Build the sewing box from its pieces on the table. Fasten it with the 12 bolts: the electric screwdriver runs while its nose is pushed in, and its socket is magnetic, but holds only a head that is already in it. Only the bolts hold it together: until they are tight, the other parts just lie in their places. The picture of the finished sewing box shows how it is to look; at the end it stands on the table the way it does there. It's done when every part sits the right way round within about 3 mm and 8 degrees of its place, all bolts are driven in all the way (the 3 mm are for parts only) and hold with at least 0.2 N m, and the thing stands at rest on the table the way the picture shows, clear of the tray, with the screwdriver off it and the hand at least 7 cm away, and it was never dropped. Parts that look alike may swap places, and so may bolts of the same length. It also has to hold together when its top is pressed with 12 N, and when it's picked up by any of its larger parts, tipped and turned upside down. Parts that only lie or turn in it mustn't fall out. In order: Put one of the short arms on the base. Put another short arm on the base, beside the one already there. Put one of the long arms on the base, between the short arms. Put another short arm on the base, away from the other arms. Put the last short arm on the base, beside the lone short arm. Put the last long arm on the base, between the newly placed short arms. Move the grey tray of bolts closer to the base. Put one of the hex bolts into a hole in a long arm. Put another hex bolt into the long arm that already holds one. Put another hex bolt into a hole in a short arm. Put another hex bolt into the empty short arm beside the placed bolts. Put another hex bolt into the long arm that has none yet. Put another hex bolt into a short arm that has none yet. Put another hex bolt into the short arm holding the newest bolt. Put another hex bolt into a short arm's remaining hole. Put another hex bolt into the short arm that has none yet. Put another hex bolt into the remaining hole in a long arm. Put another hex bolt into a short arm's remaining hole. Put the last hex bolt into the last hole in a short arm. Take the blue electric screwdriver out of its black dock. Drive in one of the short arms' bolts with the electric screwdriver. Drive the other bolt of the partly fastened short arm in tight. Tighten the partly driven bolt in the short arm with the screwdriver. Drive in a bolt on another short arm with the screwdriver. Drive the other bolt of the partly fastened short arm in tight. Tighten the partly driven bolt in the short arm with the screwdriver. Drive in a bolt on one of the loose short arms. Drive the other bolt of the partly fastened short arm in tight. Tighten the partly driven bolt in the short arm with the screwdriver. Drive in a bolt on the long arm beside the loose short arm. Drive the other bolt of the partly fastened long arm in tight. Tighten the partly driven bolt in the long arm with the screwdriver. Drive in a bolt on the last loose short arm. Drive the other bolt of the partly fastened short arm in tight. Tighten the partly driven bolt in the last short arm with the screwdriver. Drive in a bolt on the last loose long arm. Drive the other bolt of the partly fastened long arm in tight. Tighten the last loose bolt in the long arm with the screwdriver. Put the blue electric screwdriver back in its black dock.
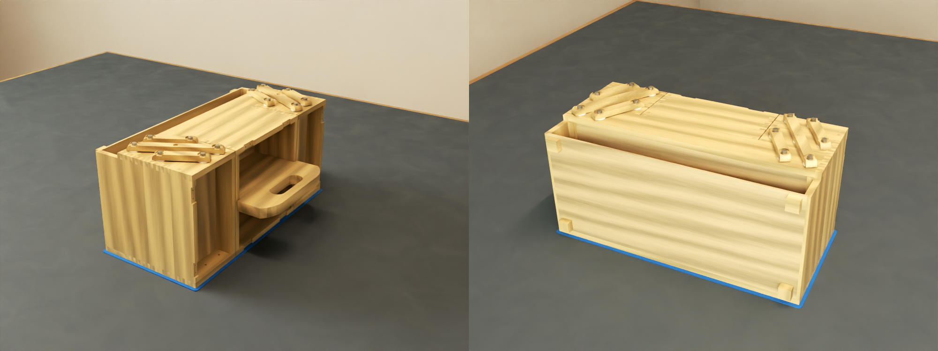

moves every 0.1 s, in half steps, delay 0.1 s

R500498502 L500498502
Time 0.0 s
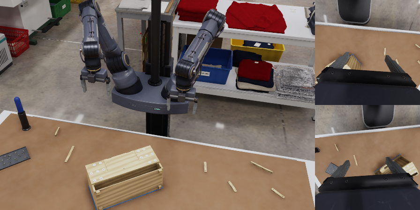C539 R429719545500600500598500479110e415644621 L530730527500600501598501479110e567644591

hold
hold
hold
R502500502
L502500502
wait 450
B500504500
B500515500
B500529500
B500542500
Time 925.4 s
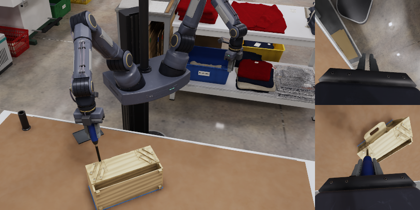C539 R437725475508599490599491491030e422635552 L602722607499600500567501574011e563622661

R512498490512500510500
R510498490510500510500
R508498491509500508500
R505498493505492505500
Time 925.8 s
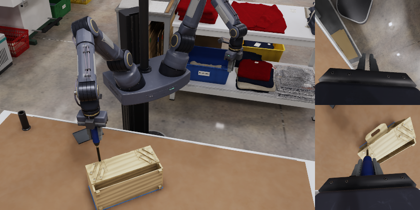C539 R439724473501600499600498490030e425638546 L602722607499600500567501574011e563622661

R502500498501458504500
R502500502500420502500
R497500504500398500500
R498500502500410500500e482512497
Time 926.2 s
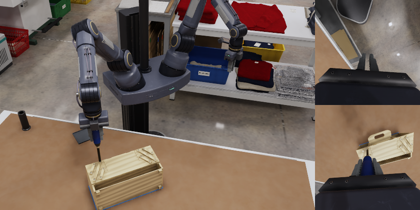C539 R440724472501600500592500539030e424640545 L602722607499600500567501574011e563622661

R498500502500482502500
R500498502502558502500
R502500502502598502500
R502500502500606500500
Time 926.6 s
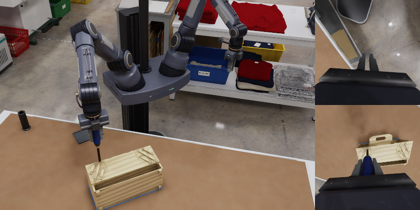C539 R440724472500600500598500518030e424640544 L602722607499600500567501574011e563622661

R499500504500604500500
R497500504500604500500
R497500504500604500500
R497500504502590502500
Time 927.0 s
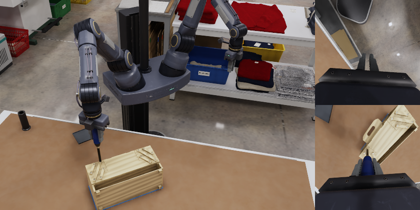C539 R440725472501600499583499444030e428638545 L602722607499600500567501574011e563622661

R497502504502518502500e499504496
R499502504502442502500
R498504502500402500500
R498504502500402500500
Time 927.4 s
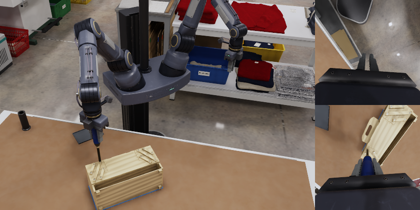C539 R440725472501600500593499463030e426638545 L602722607499600500567501574011e563622661

R498504502500436502500
hold
hold
R496502501500498502500
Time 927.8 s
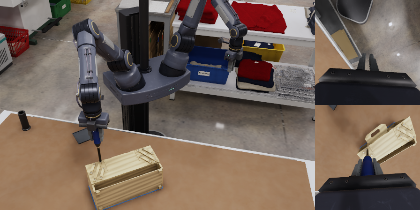C539 R440725472501600500599499490030e425639545 L602722607499600500567501574011e563622661

hold
hold
R498500502
R498496502499496504500
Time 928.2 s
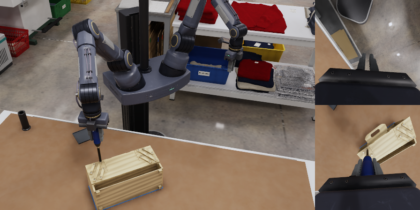C539 R440725472501600500599499490030e425639545 L602722607499600500567501574011e563622661

R498496502499470504500
R498498502500434502500
R500498502500410500500
R498498502500404500500
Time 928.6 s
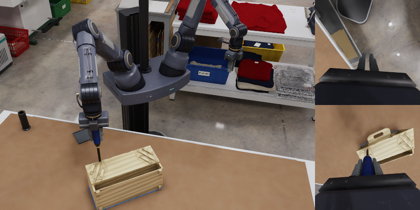C539 R440724472500600500596500529030e424640545 L602722607499600500567501574011e563622661

R500498502500432500500
R500498502500506500500
R500498502500568502500
R500498502500592502500
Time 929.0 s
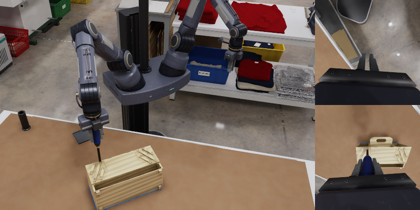C539 R440724472500600500594500535030e424640545 L602722607499600500567501574011e563622661

R500498502500596500500
R500498502500596500500
R500498502500596500500
R500498502500596500500
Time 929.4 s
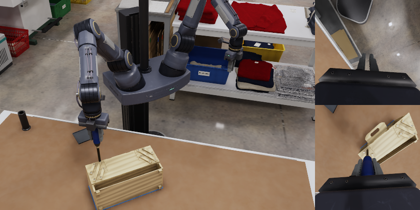C539 R440724472500600500594500466030e428638545 L602722607499600500567501574011e563622661

R500498502500596500500
R500498502500554500500
R500498502498480500500
R497500504500426500500
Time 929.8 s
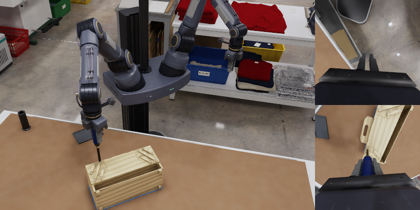C539 R440724472500600500579500438030e429638545 L602722607499600500567501574011e563622661

R497500504500408500500
R500498502500412500500
R500498502500446500500
hold
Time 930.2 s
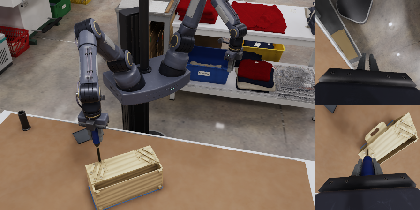C539 R439724472500600500599500490030e427638545 L602722607499600500567501574011e563622661

hold
hold
hold
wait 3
R500500502500498502500
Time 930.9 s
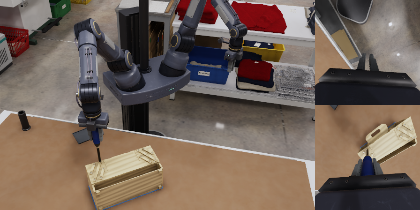C539 R440724472500600500600500490030e427638545 L602722607499600500567501574011e563622661

R500498502500472502500
R499498504500434500500
R499500504500412500500
R500498502500406500500
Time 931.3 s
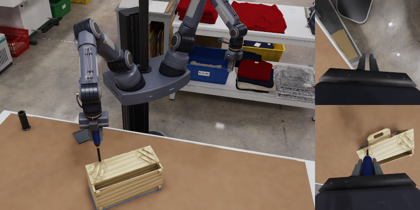C539 R440724472500600500596500529030e426639545 L602722607499600500567501574011e563622661

R500498502500434500500
R498500502500504500500
R498498502500566500500
R500498502500590502500
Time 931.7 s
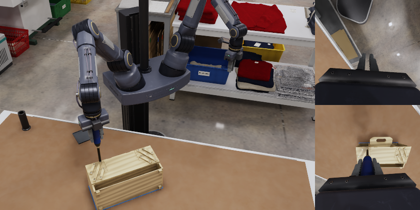C539 R439724472501600500594499535030e426639545 L602722607499600500567501574011e563622661

R500498502500596502500
R500498502500596500500
R500498502500596500500
R500498502500594500500
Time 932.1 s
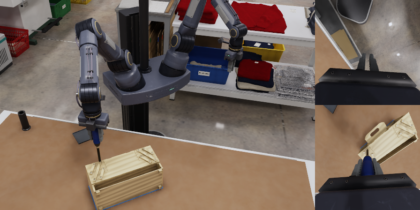C539 R440724472500600500594500466030e429638545 L602722607499600500567501574011e563622661

R500500502500596500500
hold
R500498502500478502500
R499498504500424502500
